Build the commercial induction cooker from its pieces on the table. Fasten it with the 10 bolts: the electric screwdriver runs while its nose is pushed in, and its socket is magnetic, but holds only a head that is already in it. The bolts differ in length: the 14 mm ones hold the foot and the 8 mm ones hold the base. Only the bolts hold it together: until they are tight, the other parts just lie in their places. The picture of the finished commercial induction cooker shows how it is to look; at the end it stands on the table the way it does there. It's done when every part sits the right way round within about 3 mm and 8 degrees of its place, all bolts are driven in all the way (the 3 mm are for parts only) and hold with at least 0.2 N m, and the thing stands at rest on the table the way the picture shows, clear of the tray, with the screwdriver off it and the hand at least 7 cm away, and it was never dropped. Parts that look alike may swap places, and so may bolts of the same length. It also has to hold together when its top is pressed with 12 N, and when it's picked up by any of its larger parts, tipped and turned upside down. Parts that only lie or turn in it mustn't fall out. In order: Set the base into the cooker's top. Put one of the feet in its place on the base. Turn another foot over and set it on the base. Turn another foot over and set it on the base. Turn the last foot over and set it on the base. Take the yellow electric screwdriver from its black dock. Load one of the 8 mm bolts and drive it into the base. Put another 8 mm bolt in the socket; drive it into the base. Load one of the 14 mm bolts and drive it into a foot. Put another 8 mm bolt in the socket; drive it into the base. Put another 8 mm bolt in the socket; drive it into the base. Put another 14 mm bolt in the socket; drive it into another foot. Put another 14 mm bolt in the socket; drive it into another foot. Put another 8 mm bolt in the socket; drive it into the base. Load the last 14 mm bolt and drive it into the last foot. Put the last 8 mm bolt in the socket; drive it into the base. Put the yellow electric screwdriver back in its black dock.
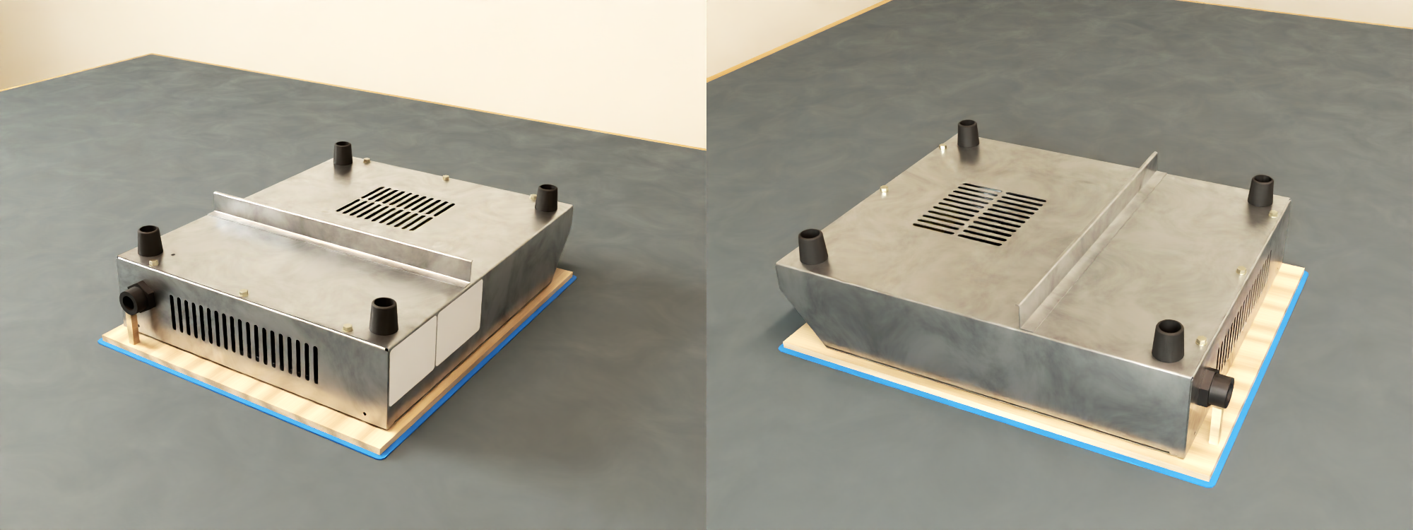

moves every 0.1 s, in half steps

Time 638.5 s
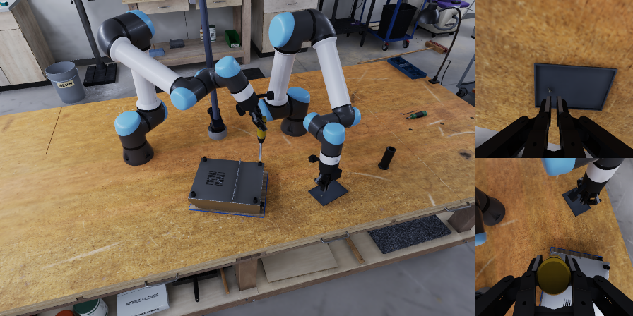C543 R523676487547588503505501400036 L588736455505600494585499553008

L499500498497556500500
L497500500497554500500
L497500500497554500500
L497500500497554500500
L497500500497554500500
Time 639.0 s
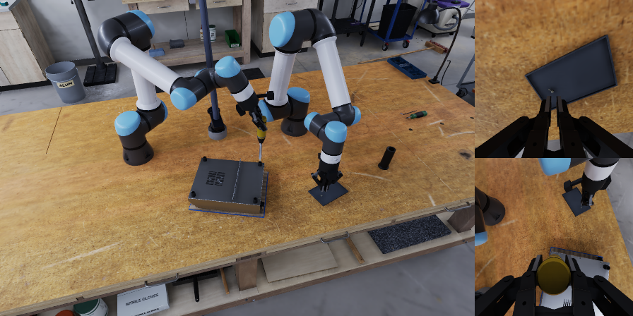C543 R523676487547588503505501400036 L587736454501600490600500503008

L497500500497556500500
L497500500497554500500
L497498500498556501500
L497498500497556502500
L497500500497554502500
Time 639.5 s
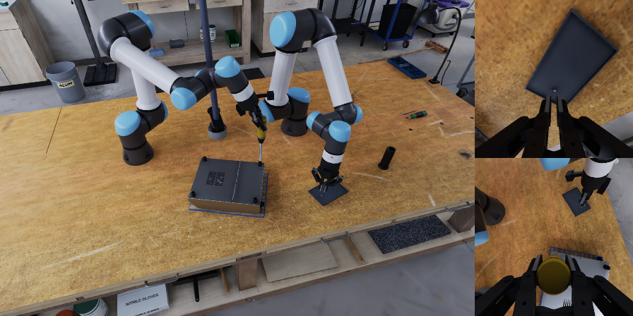C543 R523676487547588503505501400036 L586736454494599489588500452008

L497500500498554501500
L497500500498556501500
L497500500498556504500
L496500501498556504500
L496500501498554501500
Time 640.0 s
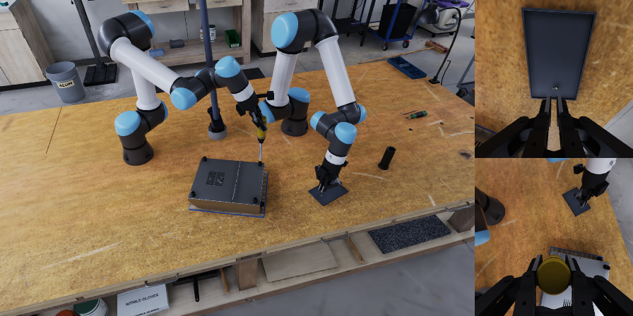C543 R523676487547588503505501400036 L585736454486599493551501414008

L497500500498554501500
L498500501500556503500
L498500501501556504500
L497500500501556504500
L497500500500554503500
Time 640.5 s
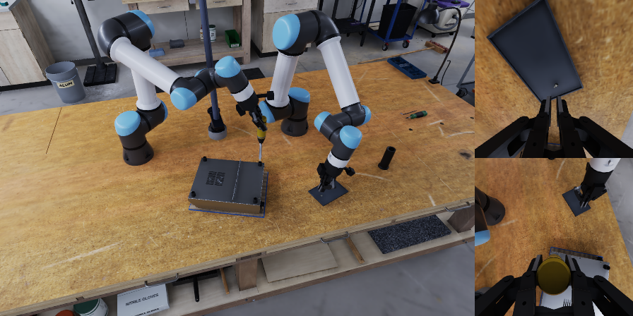C543 R523676487547588503505501400036 L585736454481598501501501400008

L497500500500552503500
L498504501501548502500
L498508501501540502500
L498512501501526502500
L499512498500514500500
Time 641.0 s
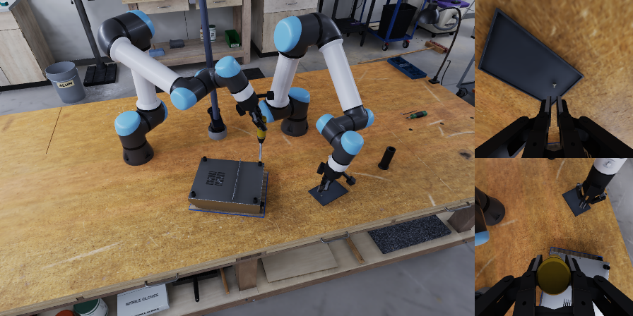C543 R523676487547588503505501400036 L584738455481598509462501407008

L500508500
L500504500
L500502500500500500500
hold
hold
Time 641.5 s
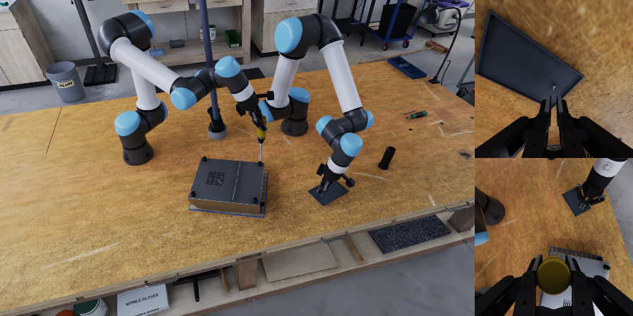C543 R523676487547588503505501400036 L584739455481598509459501409008

hold
hold
hold
hold
hold
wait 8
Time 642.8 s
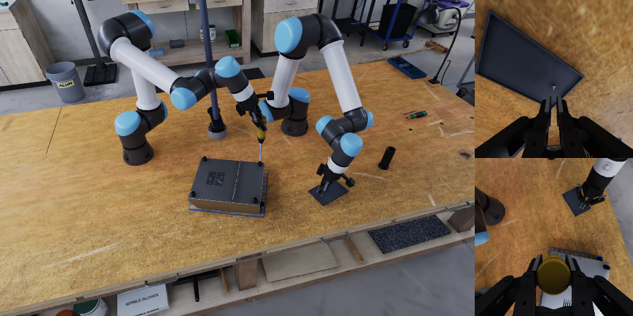C543 R523676487547588503505501400036 L584739455481598509459501409008

hold
hold
hold
hold
hold
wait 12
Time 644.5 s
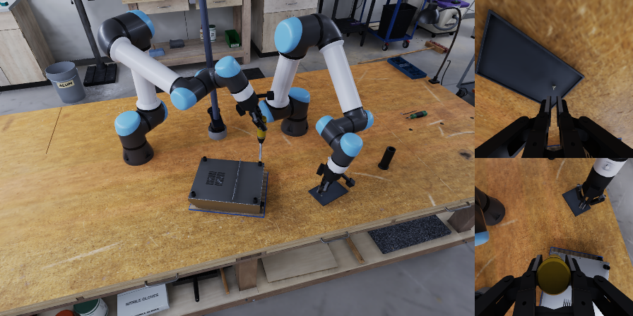C543 R523676487547588503505501400036 L584739455481598509459501409008

hold
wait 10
R500500500
R500502500 L500502500
R499506498 L500506500
R497512500 L500510500
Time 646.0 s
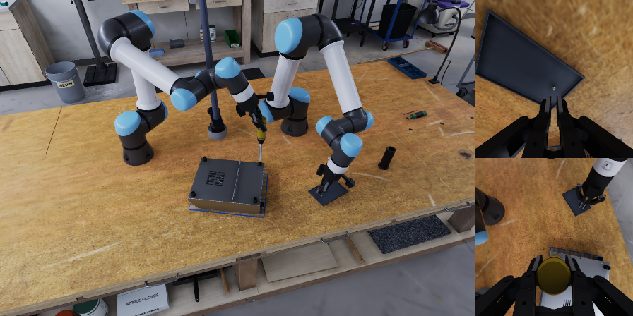C543 R523677486547588503505501400036 L584740455481598509459501409008

R498516501 L498514501
R500514500 L498516501
R502510499 L497514500
R499508498 L500510500
R498506501 L500508500
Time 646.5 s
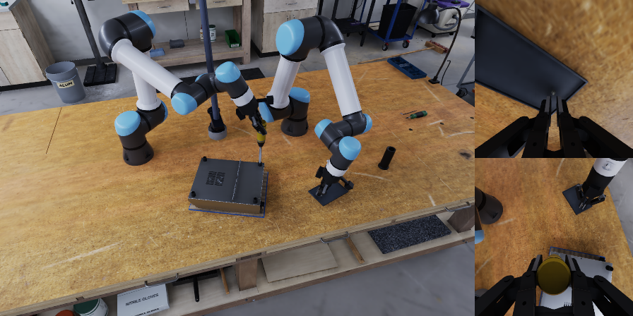C543 R523681486547588503505501400036 L584744455481598509459501409008

R500502500 L500506500
R500500500 L500506500
L500506500
hold
L500502500
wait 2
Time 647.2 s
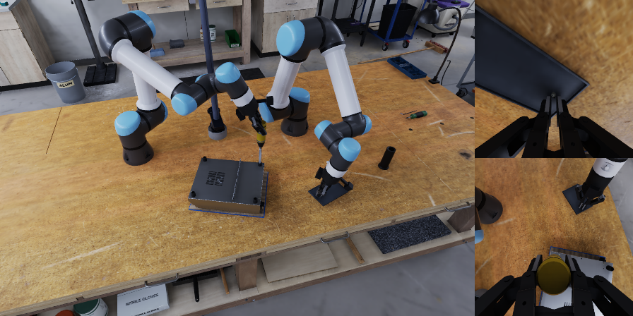C543 R523682487547588503505501400036 L584745455481598509459501409008

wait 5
R500500500
R500502500
R498504501
R498502501
R500502500
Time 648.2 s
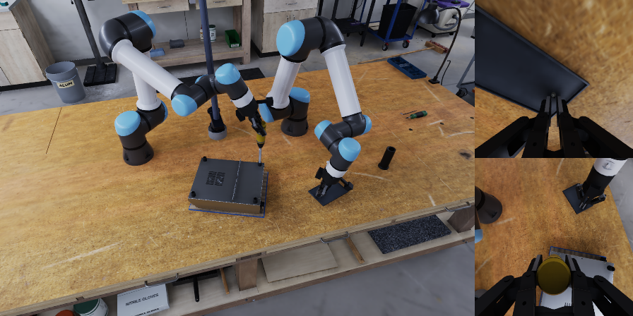C543 R523683487547588503505501400036 L584745455481598509459501409008

R500502500
hold
hold
hold
hold
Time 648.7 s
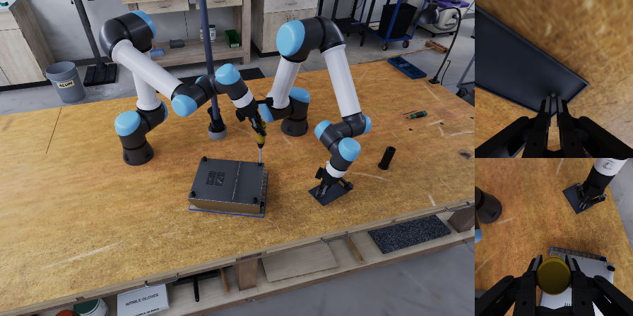C543 R523683487547588503505501400036 L584745455481598509459501409008

hold
hold
hold
hold
hold
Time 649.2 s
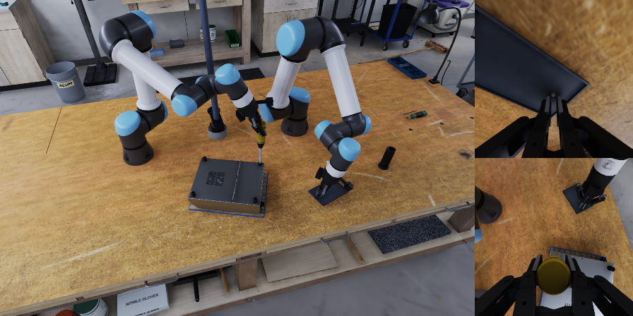C543 R523683487547588503505501400036 L584745455481598509459501409008

R498504501
R498506501
R498506501
hold
R500506500
R500508500
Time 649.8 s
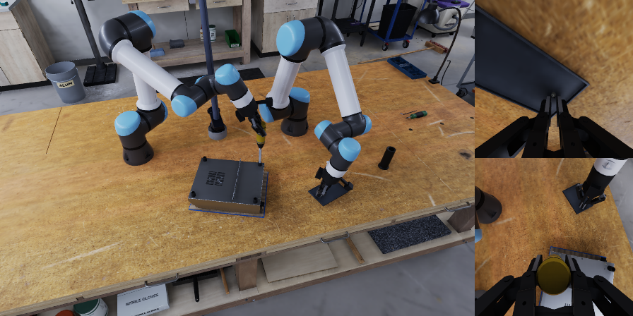C543 R523683487547588503505501400036 L584745455481598509459501409008

hold
hold
R498508501
hold
hold
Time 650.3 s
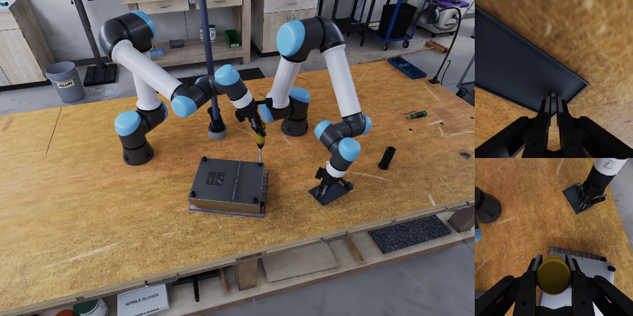C543 R522683487547588503505501400036 L584745455481598509459501409008

hold
hold
hold
R500508500
hold
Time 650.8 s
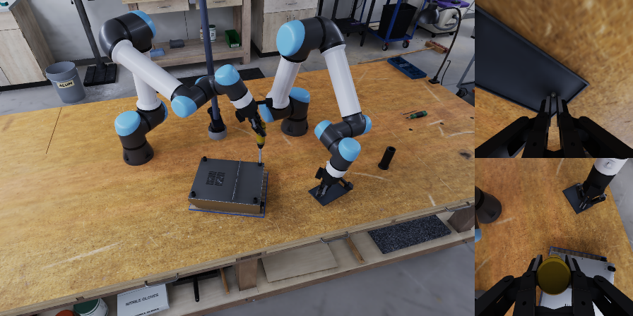C543 R523684487547588503505501400036 L584745455481598509459501409008

hold
hold
hold
hold
hold
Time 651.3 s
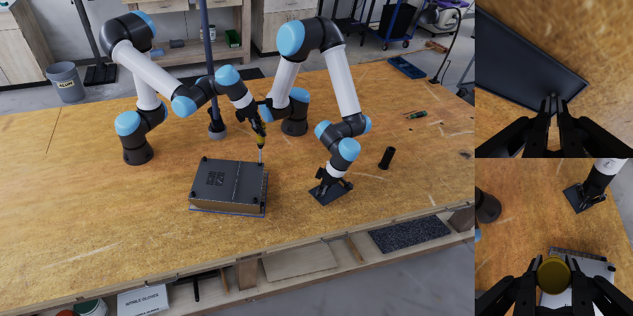C543 R523684487547588503505501400036 L584745455481598509459501409008

R498508501
hold
hold
hold
hold
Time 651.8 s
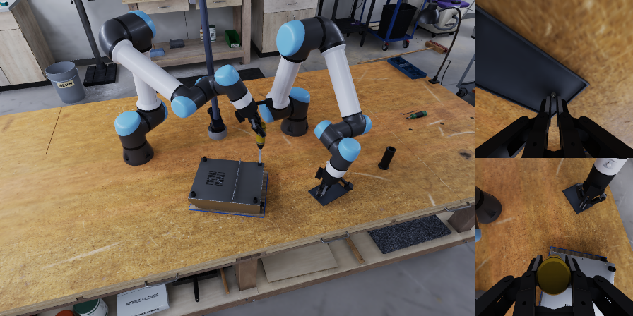C543 R522684487547588503505501400036 L584745455481598509459501409008

R500508500
hold
hold
hold
R498508501
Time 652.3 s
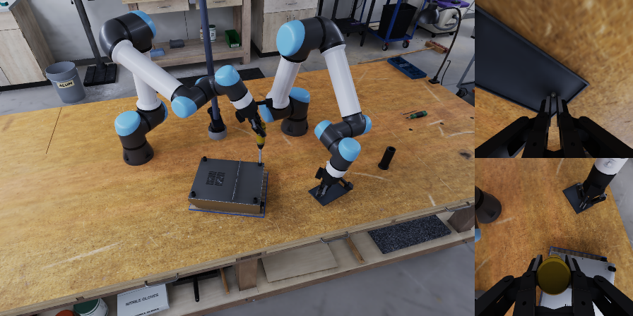C543 R523684487547588503505501400036 L584745455481598509459501409008

hold
hold
hold
hold
R500508500
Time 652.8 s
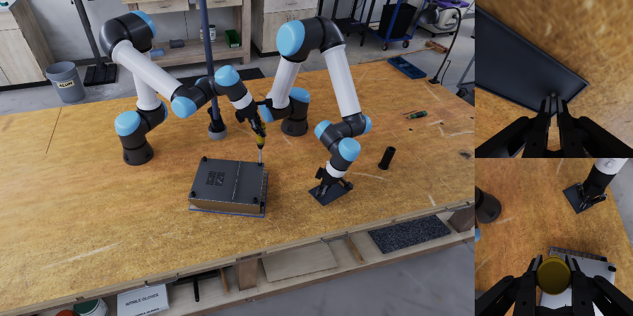C543 R522684487547588503505501400036 L584745455481598509459501409008

hold
hold
hold
hold
hold
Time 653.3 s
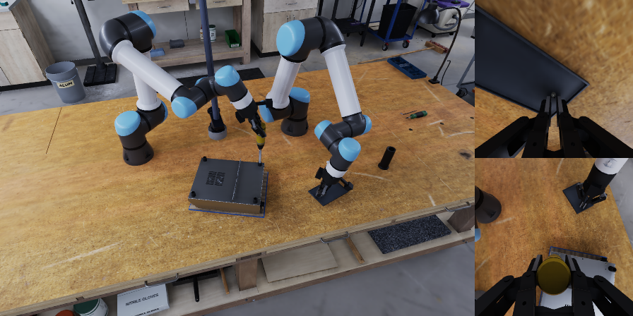C543 R522684487547588503505501400036 L584745455481598509459501409008

hold
R498508501
hold
hold
hold
